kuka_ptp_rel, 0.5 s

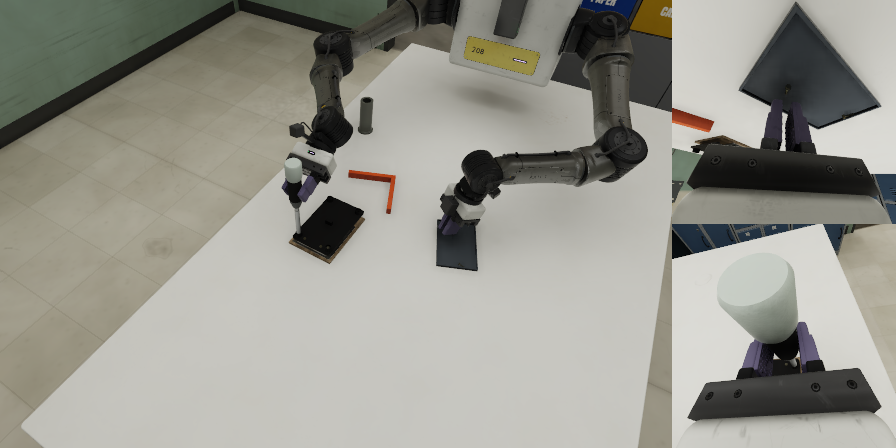R joints 80 29 -80 65 28 -42 59, 820 -234 169, 91 -1 -41, -1 -100 1, 31. L joints 71 23 -76 79 69 -78 13, 630 78 36, 19 -18 -97, 66 76 -1, 9. Torso joints 204. Base. Camera 1404 203 865, -58 -33 -74, -50 87 0

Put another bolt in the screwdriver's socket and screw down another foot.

R: PTP_REL {A1 -0.45, A2 -0.02, A3 0.10, A4 -0.10, A5 -0.48, A6 0.26, A7 0.25}
R: GRIP(0.5)
L: GRIP(9.3)
